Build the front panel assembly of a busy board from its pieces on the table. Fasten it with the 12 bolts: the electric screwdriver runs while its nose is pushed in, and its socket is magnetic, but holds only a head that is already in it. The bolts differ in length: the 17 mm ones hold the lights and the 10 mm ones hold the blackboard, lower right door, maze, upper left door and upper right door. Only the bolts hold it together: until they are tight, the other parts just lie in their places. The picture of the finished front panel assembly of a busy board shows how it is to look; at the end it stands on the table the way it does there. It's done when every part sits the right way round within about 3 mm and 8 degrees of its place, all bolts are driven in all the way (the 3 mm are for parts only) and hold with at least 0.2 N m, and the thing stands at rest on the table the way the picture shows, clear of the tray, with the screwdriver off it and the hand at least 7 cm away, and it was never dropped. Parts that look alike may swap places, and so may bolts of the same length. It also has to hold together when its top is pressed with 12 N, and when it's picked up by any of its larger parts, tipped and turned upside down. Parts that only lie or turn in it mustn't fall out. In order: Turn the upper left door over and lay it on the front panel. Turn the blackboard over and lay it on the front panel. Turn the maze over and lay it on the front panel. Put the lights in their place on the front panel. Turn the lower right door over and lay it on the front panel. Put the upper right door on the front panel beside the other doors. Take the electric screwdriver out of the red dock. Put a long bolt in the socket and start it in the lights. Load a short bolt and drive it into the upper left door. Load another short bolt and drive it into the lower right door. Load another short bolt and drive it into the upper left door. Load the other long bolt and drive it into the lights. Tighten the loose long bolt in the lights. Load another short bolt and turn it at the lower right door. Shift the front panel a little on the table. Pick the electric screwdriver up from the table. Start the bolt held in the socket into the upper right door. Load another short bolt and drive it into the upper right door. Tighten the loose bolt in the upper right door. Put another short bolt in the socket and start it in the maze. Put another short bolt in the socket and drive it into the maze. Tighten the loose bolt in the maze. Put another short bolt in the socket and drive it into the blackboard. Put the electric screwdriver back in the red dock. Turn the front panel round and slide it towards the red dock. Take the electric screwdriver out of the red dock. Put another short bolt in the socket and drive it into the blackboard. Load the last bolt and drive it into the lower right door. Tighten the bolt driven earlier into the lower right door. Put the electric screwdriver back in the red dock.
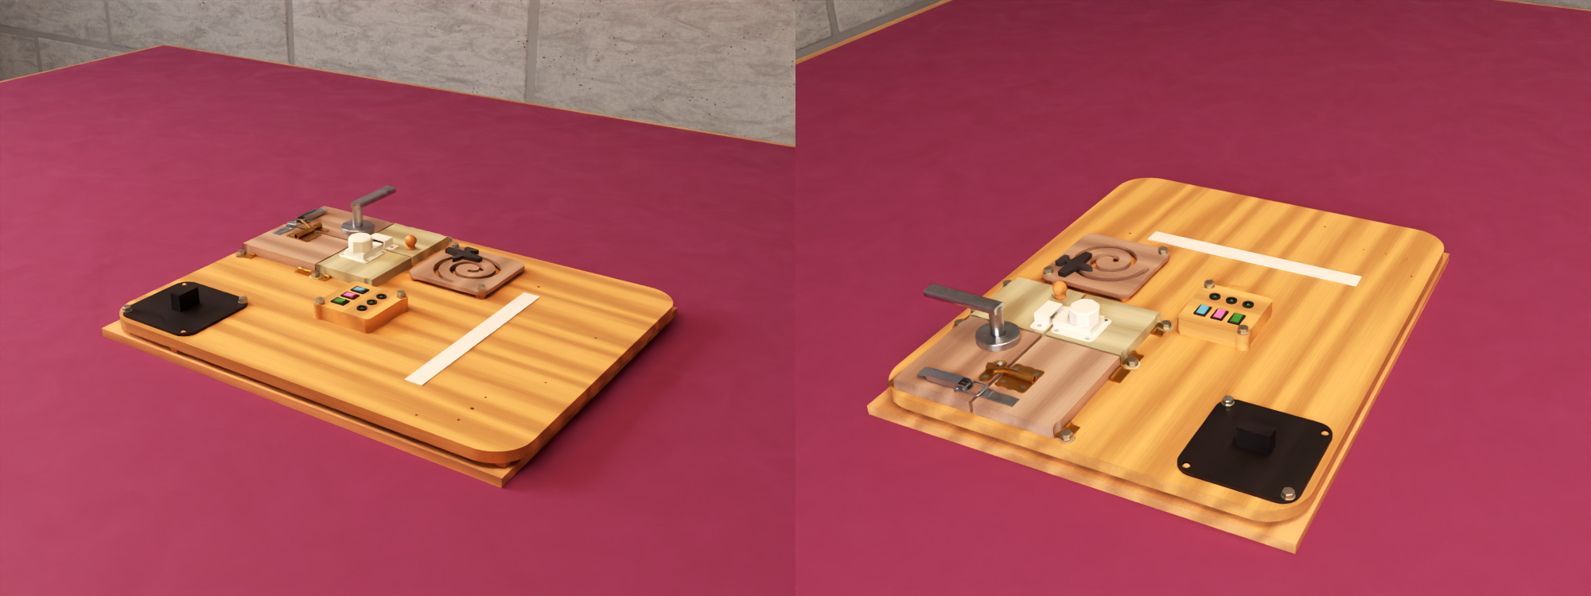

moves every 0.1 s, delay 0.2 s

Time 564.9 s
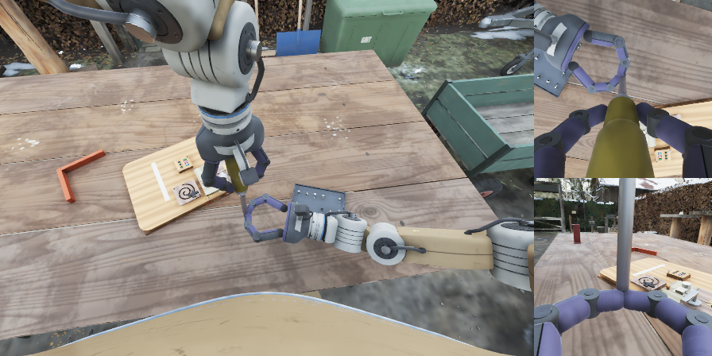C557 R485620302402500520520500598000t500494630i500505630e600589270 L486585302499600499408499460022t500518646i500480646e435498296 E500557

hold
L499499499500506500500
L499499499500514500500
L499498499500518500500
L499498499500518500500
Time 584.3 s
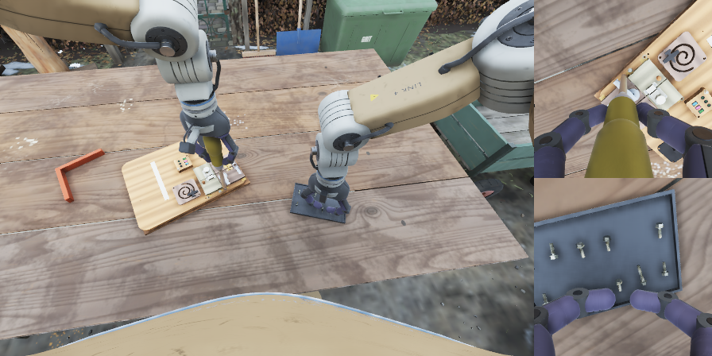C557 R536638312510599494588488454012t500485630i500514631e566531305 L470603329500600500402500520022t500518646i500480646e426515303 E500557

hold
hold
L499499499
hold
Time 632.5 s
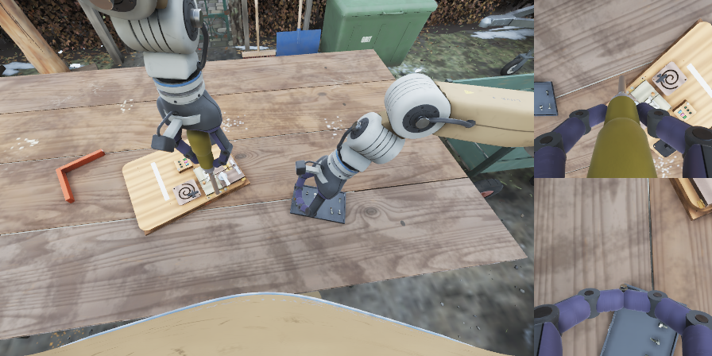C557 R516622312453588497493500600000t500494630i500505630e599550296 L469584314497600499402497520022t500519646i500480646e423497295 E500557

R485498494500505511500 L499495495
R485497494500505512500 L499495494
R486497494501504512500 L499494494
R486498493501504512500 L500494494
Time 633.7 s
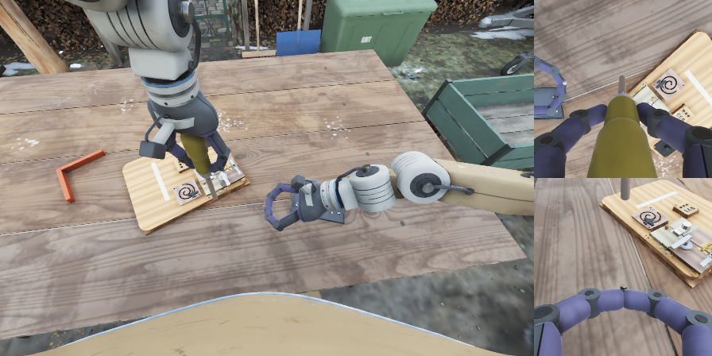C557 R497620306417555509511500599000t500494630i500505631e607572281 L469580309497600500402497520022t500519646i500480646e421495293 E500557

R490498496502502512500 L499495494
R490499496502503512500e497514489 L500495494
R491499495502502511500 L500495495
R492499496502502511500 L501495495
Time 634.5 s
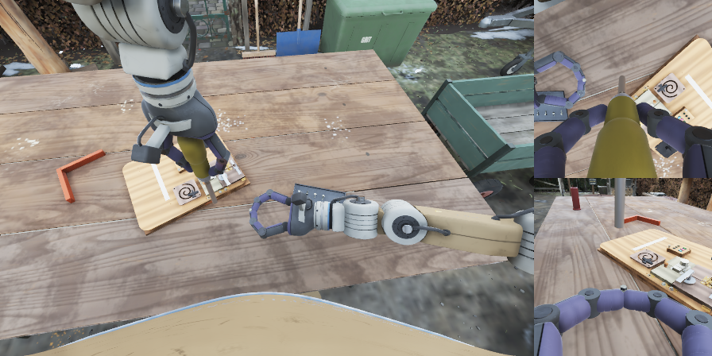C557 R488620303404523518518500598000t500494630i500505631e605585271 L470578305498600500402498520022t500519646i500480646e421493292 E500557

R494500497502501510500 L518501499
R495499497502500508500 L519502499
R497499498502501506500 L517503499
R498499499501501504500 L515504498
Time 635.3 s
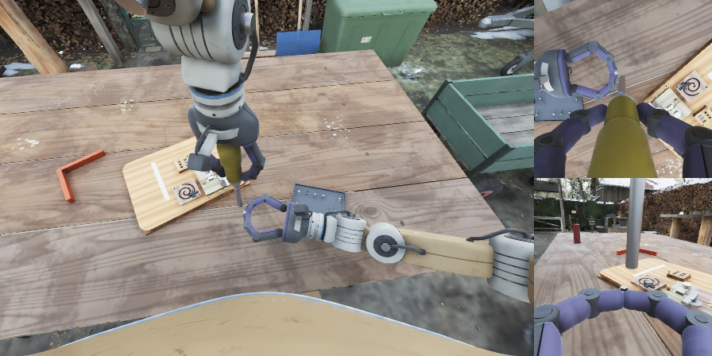C557 R485619302402500520520500598000t500494630i500505631e599592266 L484581305497600499402498520022t500519646i500480646e434495293 E500557

hold
hold
hold
hold
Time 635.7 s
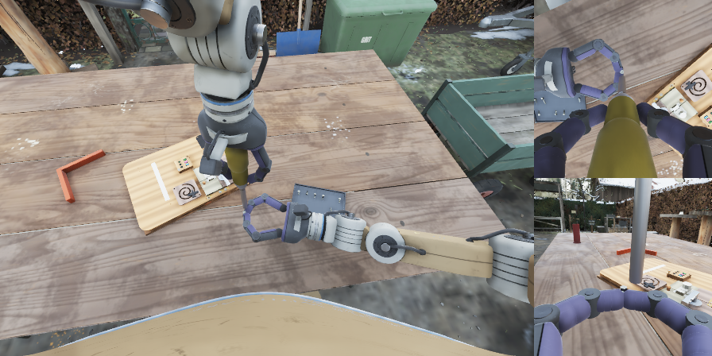C557 R485619302402500520520500598000t500494630i500505631e599592266 L486583305498600499402498520022t500519646i500480646e436496294 E500557

hold
hold
hold
hold
hold
hold
hold
hold
hold
Lt500470484
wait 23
L499499498500498500500
L499500497500493500500
L499500495500487500500
L499500494501484500500
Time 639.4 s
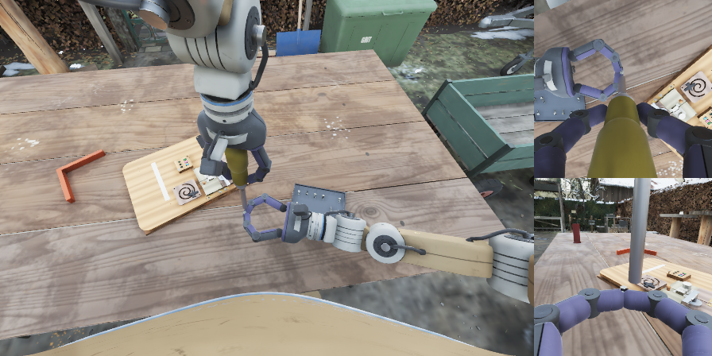C557 R485619302402501520520500598000t500494630i500505631e599592266 L486583304498600499402498517022t500519646i500480646e436496294 E500557

L499500494501483500500e499501501
L498500496500484500500e500497498
L498499497499484500500e500495497
L499499498500484500500
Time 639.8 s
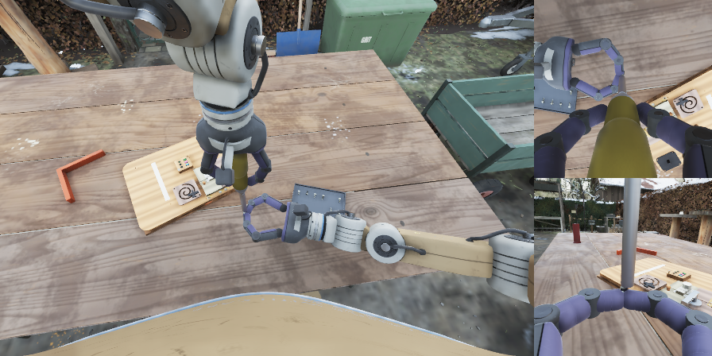C557 R485619302402501520520500598000t500494630i500505631e599592266 L486584303497600500400497497022t500519646i500480646e436497295 E500557

L500499499500484500500
L500499499500484499500
L500498499500485499500
L499498498500491500500
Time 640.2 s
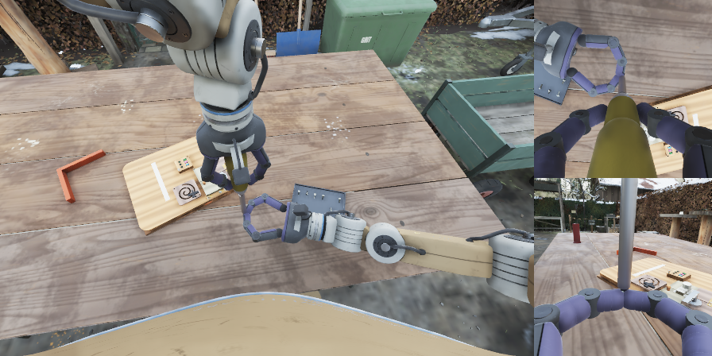C557 R485619302402501520520500598000t500494630i500505631e599592266 L486584302497600498405497470022t500519646i500480646e436497294 E500557

hold
L498499498
hold
Rt500504498i500494497 L498498499
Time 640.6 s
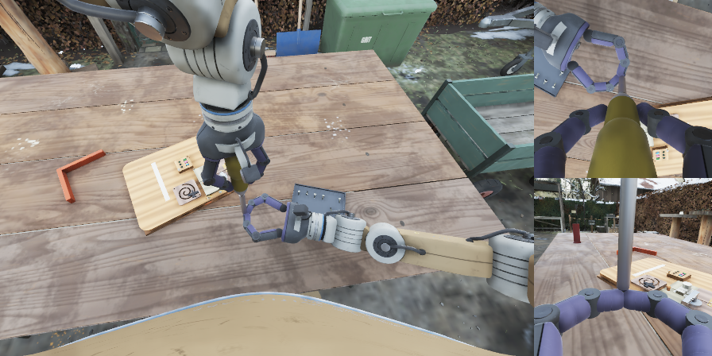C557 R485619302402500520520500598000t500494630i500505631e599592266 L486584302498600498408497460022t500519646i500480646e436498295 E500557

Rt500503498i500495497 L499498500
hold
L500499499
hold
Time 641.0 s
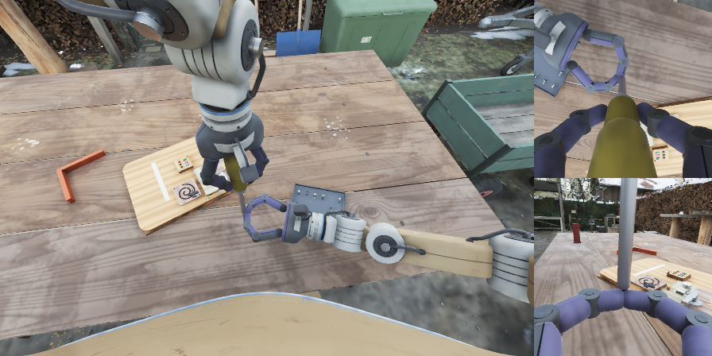C557 R485620302402501520520500598000t500494630i500506631e599592266 L485584302498600498408497460022t500519646i500480646e435498295 E500557

L500499498
hold
L499499498
hold
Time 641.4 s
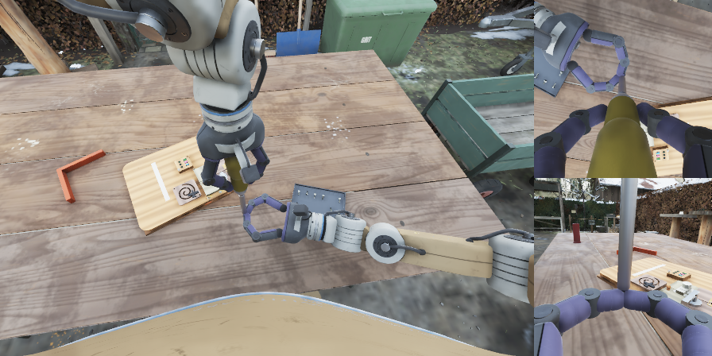C557 R485620302402501520520500598000t500494630i500506631e599592266 L486585302498600498408497460022t500519646i500480646e436498295 E500557

L499499499
hold
hold
hold
hold
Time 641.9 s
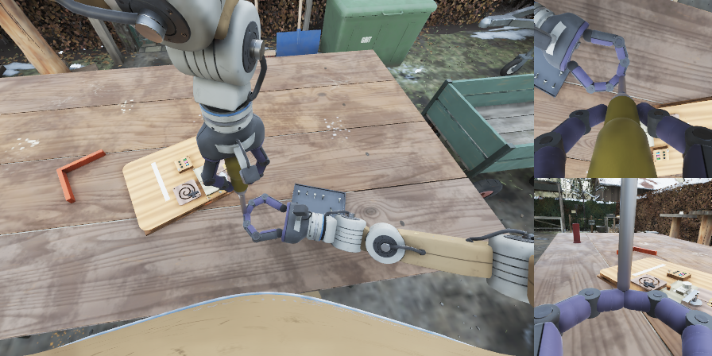C557 R485620302402501520520500598000t500494630i500506631e599592266 L486585302498600498408497460022t500519646i500480646e436498295 E500557

hold
L499499499500501500500
L499499499500507500500
L499498499500514500500
L499498499500517500500
L499499499500517500500e501495497
L499499499500518500500
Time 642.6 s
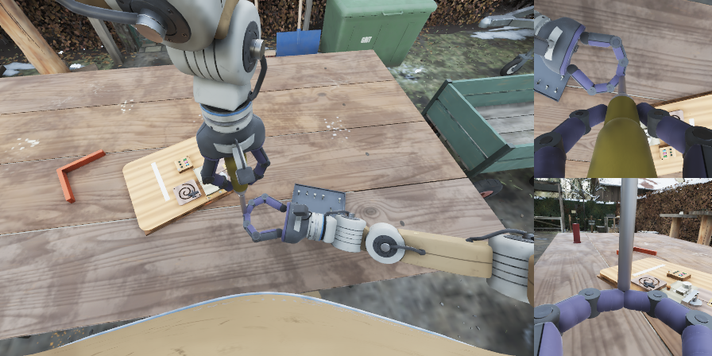C557 R485620302402500520520500598000t500494630i500506631e599592266 L485585302498600498405497470022t500519646i500480646e436497295 E500557

L499498498501518500500
L499498498501518500500
L499499498500518500500
L499499499500517500500
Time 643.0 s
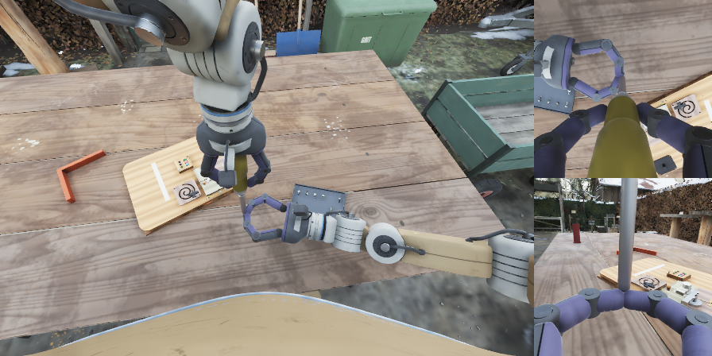C557 R485620302402500520520500598000t500494630i500506631e599592266 L485585302497600499400497496022t500519646i500480646e436496294 E500557

L499499499500517500500
L499499499500518500500
L499499499500518500500
L499499499500518500500
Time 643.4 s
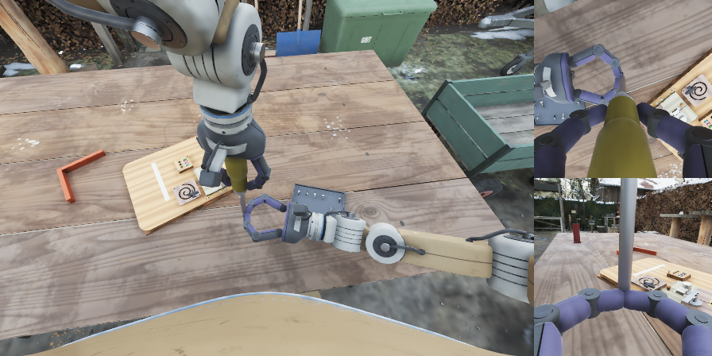C557 R485620302402500520520500598000t500494630i500506631e599592266 L485585302497600500403497523022t500519646i500480646e436495293 E500557

L499499499500518500500
L499499499500517500500e501496496
L499499499500517500500
L499498499500517500500
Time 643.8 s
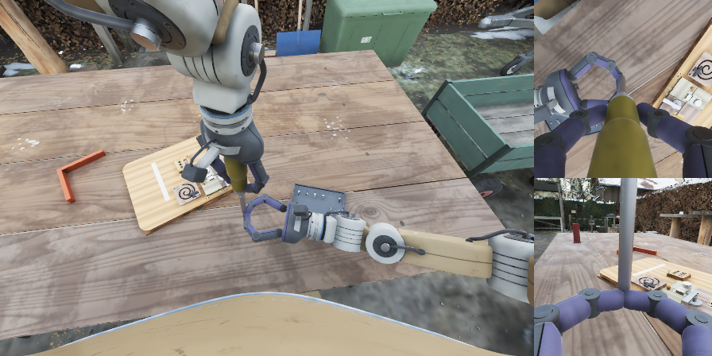C557 R485620302402501520520500598000t500494630i500506631e599592266 L486585302497600500411498545022t500519646i500480646e437494292 E500557

L499498499500518500500
L499499498501518500500
L499499498501516499500
L499499499500504499500
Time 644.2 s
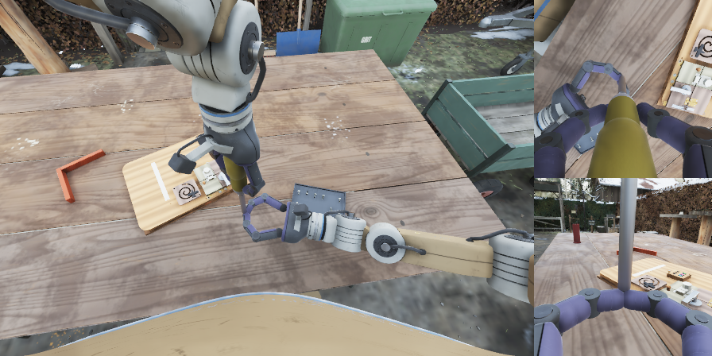C557 R485619302402500520520500598000t500494630i500506631e599592266 L486584303498600501428498570022t500519646i500480646e437492291 E500557

L500499499500490500500
L500499499500483500500
L500499499500482500500
L500499499500482500500
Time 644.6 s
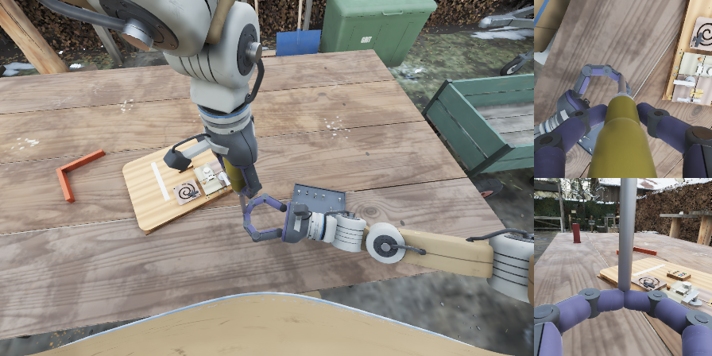C557 R485619302402500520520500598000t500494630i500506631e600592266 L486584302498600501433498574022t500519646i500480646e437492291 E500557

L499499499500482500500
L499499499501482499500e499501501
L499499499501482499500
L499498499500482500500
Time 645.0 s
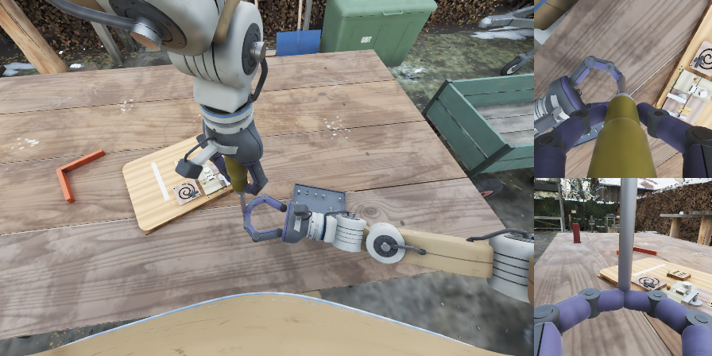C557 R485619302402501520520500598000t500494630i500506631e599592266 L486584302497600500417497556022t500519646i500480646e437493292 E500557

L499499499500482500500
L499499499500483500500
L498498498500483500500
L499498498500482500500
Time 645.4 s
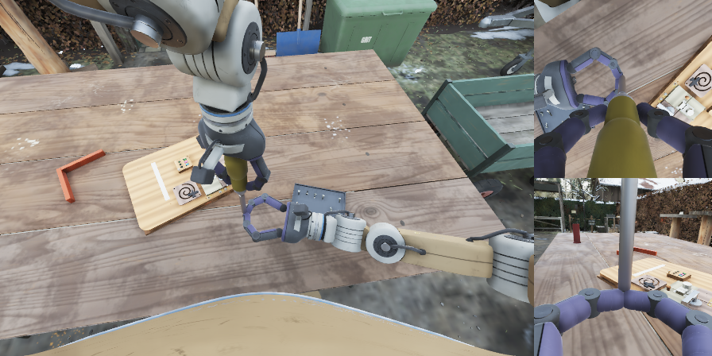C557 R485619302402500520520500598000t500494630i500506631e599592266 L486585302497600500404497528022t500519646i500480646e437494293 E500557

L499499499501482500500
R500499499 L500499499500482500500
L500499499500482500500
L499499499500482500500
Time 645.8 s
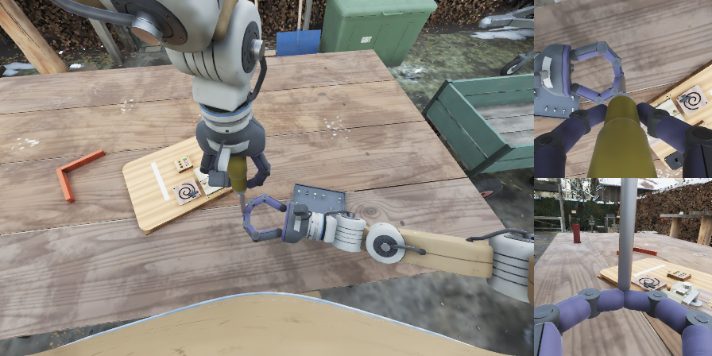C557 R485619302402500520520500598000t500494630i500506631e599592266 L485584302497600500400497503022t500519646i500480646e436496294 E500557

L499499499500483500500e499501501
L499499499500483500500
L499499499500483500500
L499499499500489500500
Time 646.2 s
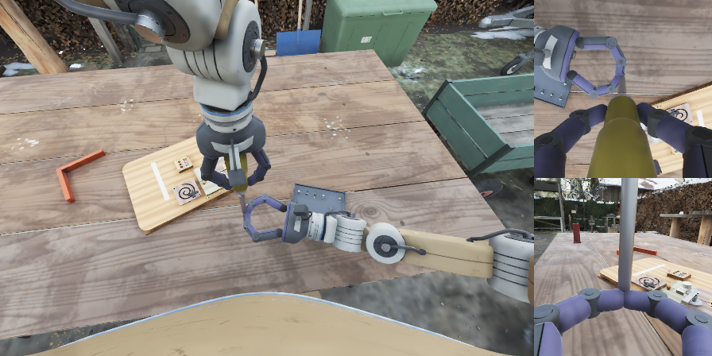C557 R485619302402501520520500598000t500494630i500506631e599592266 L485585302498600499403497476022t500519646i500480646e436497294 E500557

hold
L499498498
L499497498
L499497499
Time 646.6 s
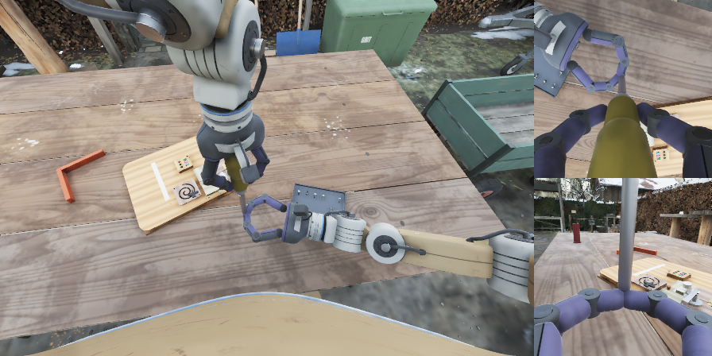C557 R485620302402501520520500598000t500494630i500506631e599592265 L485585302498600498408497460022t500519646i500480646e436498295 E500557

hold
L499497499
hold
hold
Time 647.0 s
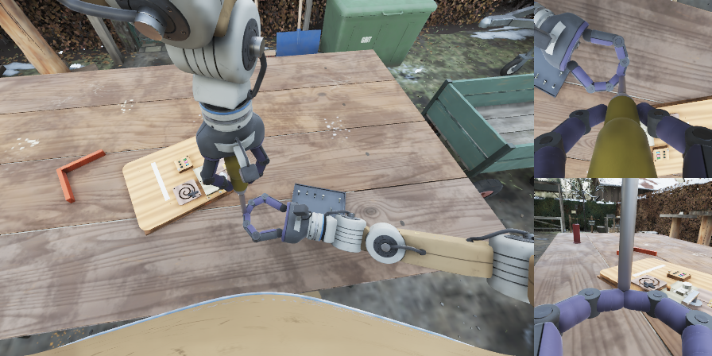C557 R485619302402500520520500598000t500494630i500506631e599592266 L485584302498600498408497461022t500519646i500480646e436497295 E500557

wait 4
L499499500
L500499499
hold
hold
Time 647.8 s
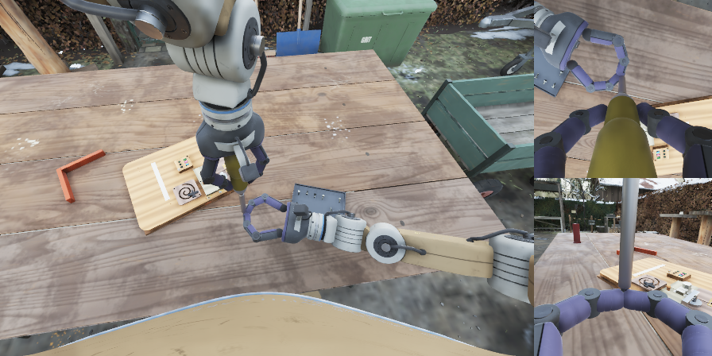C557 R485619302402500520520500598000t500494630i500506631e600592266 L485584302498600498408497461022t500519646i500480646e436497295 E500557

L499499497
L498499498
hold
L498498499
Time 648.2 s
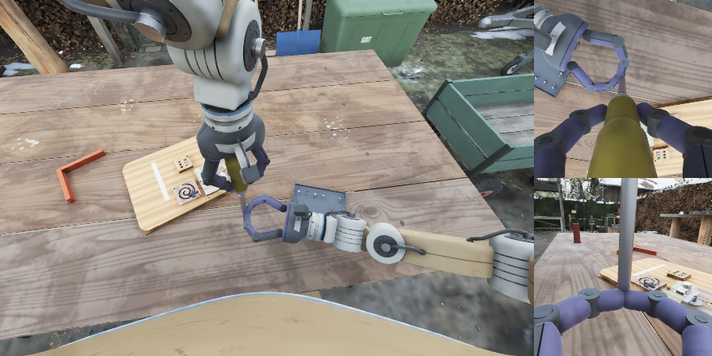C557 R485619302402501520520500598000t500494630i500505631e599592266 L486584302498600498408497461022t500519646i500480646e436497295 E500557

L498498500
L499498499
hold
L500499498
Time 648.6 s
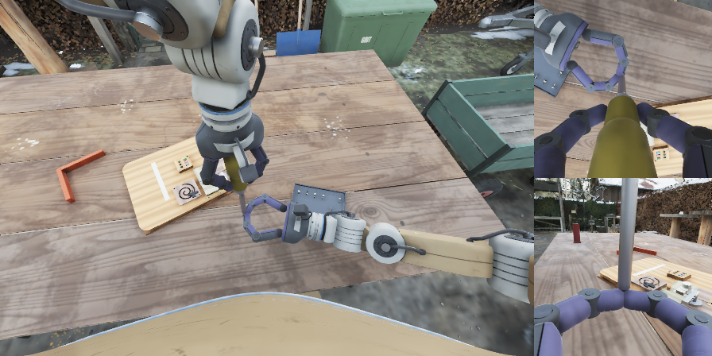C557 R485619302402501520520500598000t500494630i500505631e599592266 L485584302498600498408497461022t500519646i500480646e435497295 E500557

hold
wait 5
L499499500
hold
L500499498
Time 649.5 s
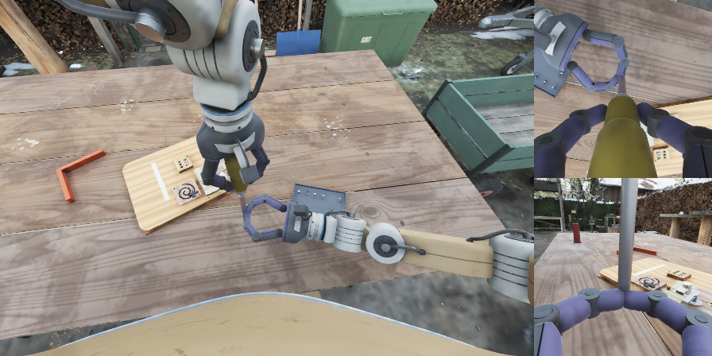C557 R485619302402501520520500598000t500494630i500505631e599592266 L485585302498600498408497461022t500519646i500480646e436497295 E500557

hold
hold
L499499498
L498499499
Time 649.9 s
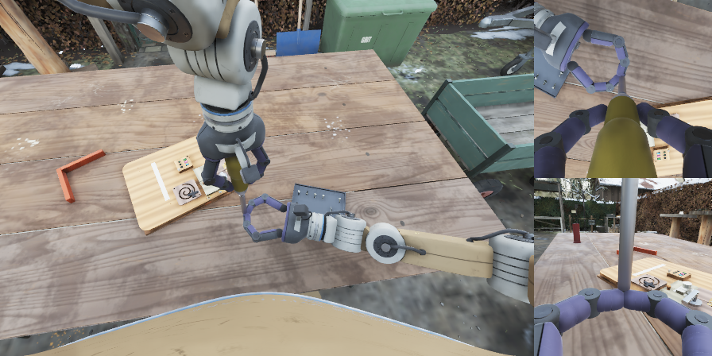C557 R485620302402501520520500598000t500494630i500505631e599592265 L486585302498600498408497461022t500519646i500480646e436498295 E500557

hold
hold
hold
hold
